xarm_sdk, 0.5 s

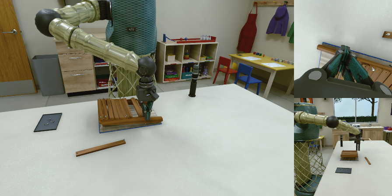R 745 65 69, -1 3 -100, 19 -98 -3, 0. Base. Camera 1463 4 517, -89 8 -45, 8 100 2
arm.set_servo_cartesian([744.9, 65.0, 68.9, -178.3, 0.0, 10.8])
arm.set_gripper_position(0)
base.move(0.0, 0.0, 0.0)

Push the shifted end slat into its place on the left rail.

arm.set_servo_cartesian([745.0, 64.9, 68.7, -178.3, 0.0, 10.8])
arm.set_gripper_position(4)
